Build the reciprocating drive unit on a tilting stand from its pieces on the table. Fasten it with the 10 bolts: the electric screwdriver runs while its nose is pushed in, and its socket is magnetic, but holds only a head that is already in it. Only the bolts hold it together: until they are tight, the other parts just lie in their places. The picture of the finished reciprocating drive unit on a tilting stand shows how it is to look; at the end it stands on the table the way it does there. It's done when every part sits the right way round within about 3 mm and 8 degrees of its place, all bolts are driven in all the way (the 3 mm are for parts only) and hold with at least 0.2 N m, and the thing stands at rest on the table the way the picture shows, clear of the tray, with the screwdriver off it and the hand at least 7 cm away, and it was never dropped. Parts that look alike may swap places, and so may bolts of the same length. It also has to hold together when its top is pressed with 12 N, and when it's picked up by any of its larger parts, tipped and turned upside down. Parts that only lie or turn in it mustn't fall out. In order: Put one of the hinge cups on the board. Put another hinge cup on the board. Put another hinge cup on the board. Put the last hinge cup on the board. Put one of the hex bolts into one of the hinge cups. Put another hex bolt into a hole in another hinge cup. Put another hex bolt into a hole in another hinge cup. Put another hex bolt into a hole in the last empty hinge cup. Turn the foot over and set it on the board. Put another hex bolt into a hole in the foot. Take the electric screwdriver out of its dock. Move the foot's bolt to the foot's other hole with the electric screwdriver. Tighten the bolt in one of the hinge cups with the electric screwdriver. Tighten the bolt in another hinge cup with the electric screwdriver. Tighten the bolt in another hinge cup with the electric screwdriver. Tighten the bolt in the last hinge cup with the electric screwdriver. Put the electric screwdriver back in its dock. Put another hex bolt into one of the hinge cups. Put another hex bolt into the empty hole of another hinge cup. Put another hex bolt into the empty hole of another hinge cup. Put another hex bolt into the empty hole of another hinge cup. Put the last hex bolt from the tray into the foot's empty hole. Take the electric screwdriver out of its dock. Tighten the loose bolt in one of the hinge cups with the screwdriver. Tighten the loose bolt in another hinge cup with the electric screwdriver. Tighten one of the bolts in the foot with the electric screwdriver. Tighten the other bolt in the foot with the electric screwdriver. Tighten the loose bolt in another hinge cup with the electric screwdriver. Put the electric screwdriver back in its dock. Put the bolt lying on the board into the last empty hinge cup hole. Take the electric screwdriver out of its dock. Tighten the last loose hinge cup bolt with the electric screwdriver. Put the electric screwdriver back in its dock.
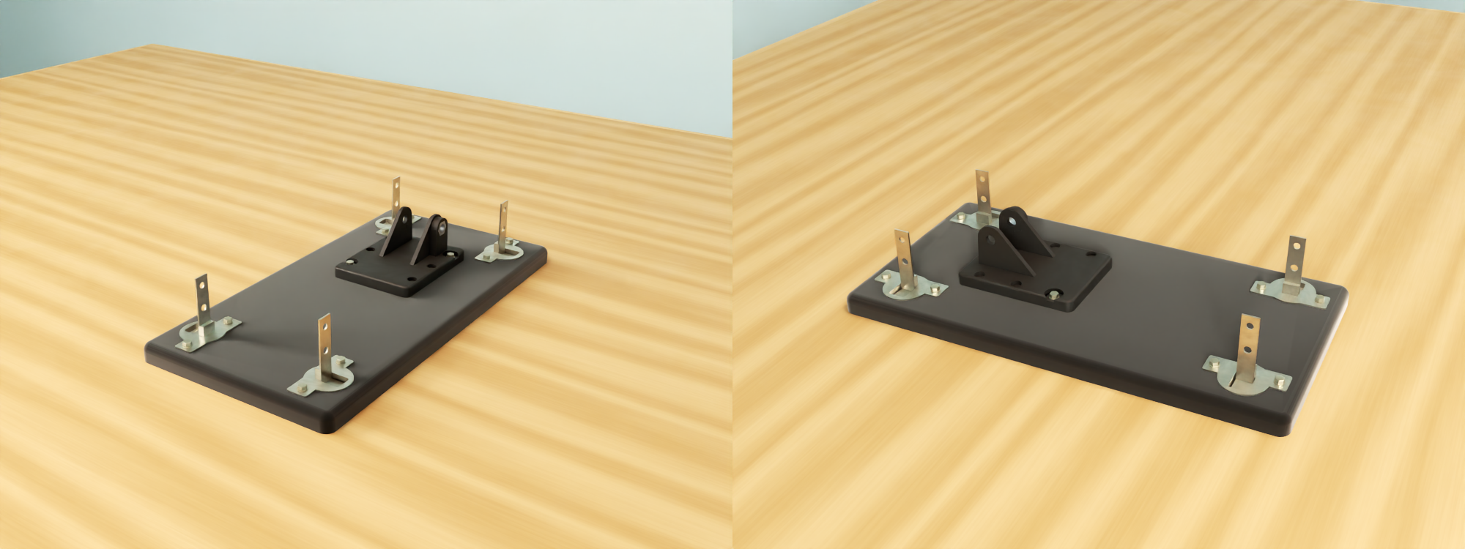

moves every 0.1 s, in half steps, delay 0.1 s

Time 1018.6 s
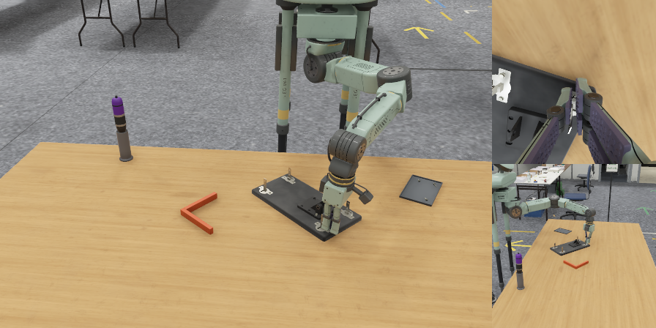C531 R558690490494600506446502416004e610619562

hold
R500504500
R500504500
hold
R500506500
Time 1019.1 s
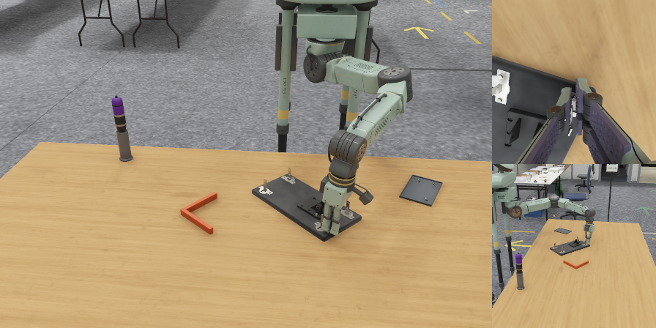C531 R558690490494600506446502416004e610619562

hold
hold
hold
hold
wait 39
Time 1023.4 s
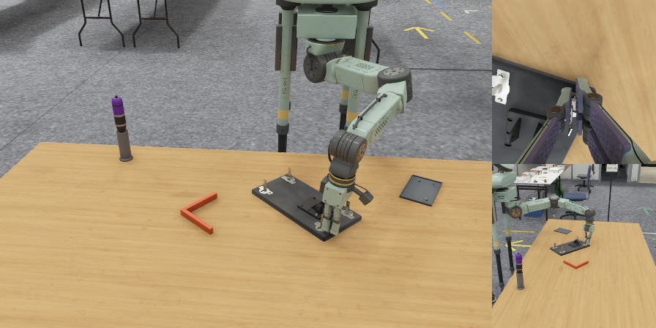C531 R558690490494600506446502416004e610619562

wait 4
R498506500
R499506498
hold
R500506500
hold
